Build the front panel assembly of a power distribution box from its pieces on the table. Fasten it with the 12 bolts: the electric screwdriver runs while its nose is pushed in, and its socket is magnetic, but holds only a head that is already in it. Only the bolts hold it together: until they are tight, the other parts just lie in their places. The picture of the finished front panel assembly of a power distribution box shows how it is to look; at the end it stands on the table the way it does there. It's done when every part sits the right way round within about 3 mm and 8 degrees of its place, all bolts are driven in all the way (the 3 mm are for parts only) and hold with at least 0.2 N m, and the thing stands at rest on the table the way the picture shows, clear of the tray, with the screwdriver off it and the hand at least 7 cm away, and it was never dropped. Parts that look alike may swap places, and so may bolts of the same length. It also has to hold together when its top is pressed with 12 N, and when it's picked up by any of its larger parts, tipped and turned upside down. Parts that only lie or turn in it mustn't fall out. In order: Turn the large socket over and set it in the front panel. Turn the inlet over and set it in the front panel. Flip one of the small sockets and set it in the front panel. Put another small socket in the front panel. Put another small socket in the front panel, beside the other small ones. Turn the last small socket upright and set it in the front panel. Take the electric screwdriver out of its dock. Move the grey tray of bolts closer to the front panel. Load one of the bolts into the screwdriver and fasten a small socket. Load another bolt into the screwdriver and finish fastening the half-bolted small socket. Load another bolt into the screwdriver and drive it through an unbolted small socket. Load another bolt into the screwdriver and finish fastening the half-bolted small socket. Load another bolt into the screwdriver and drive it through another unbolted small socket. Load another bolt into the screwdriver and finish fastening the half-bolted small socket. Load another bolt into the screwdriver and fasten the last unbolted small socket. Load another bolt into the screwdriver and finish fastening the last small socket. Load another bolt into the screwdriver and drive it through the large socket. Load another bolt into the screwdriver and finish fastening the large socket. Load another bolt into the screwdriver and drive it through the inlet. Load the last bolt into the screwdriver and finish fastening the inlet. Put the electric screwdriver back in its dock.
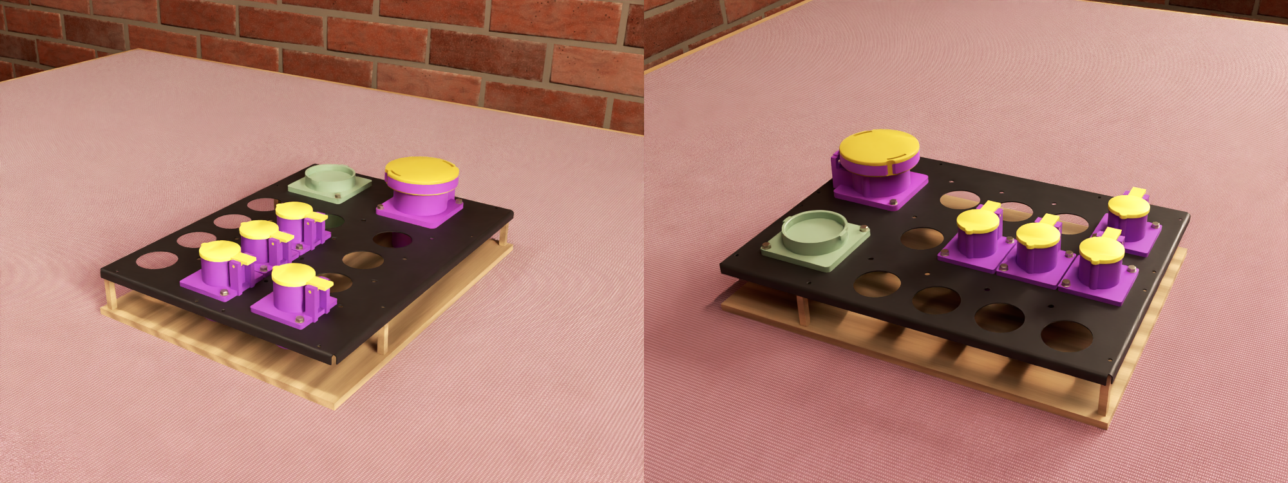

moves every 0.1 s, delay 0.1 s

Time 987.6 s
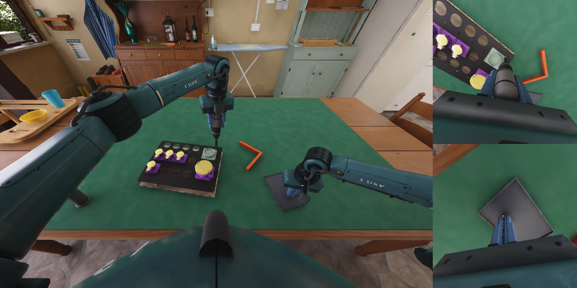C544 R568636320502600504403501523002e621561268 L497590368500600500597500525035e444543315 E500544

L500501500
hold
L500500500
L500501500
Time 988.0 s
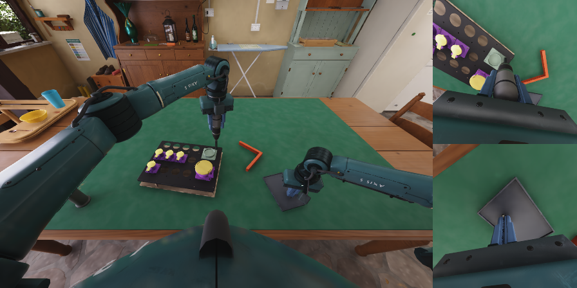C544 R568636320502600504403501523002e621561268 L497591368500600500597500525035e444543315 E500544

L500502500
L500499500
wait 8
L500501500
L500503500
L500506500
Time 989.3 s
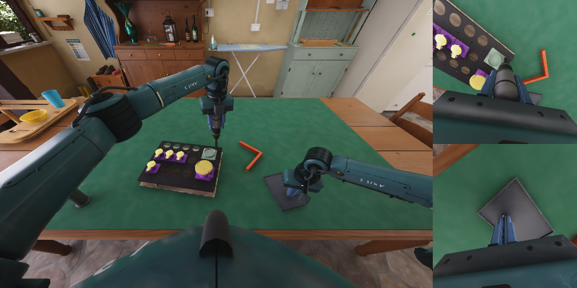C544 R568635320502600504403501523002e621561268 L497591368500600500597500525035e444543315 E500544

L500507500
L500506500
hold
L500506500
